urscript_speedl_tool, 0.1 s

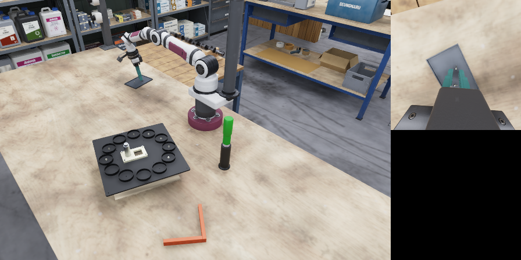R -326 779 1527, 16 99 7, 39 0 -92, 14. Camera 810, 0 61 79, 100 -1 0

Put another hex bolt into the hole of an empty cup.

speedl(in_tool([-0.005, 0.000, 0.031, 0.00, 0.00, 0.00]), a=5)
rq_move(220)
